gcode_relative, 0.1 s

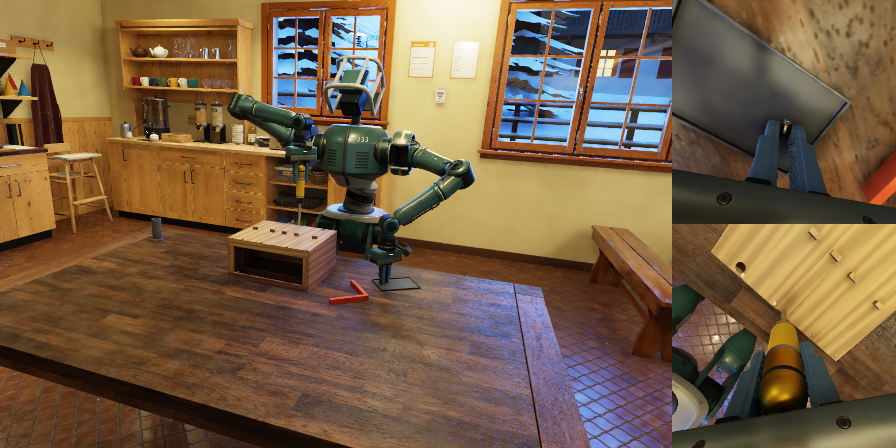R 317 -121 1091, 0 -1 -100, 81 -59 1, 31. L 397 242 775, 0 0 -100, 80 -60 0, 10. Base. Camera 1799 502 1369, -92 -29 -27, -32 95 5

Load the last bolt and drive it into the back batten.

T1 G91 G1 X0.0 Y0.0 Z0.0 A0.0 B0.0 C0.0 S0.3
T2 G91 G1 X0.0 Y0.0 Z0.0 A0.0 B0.0 C0.0 S10.1
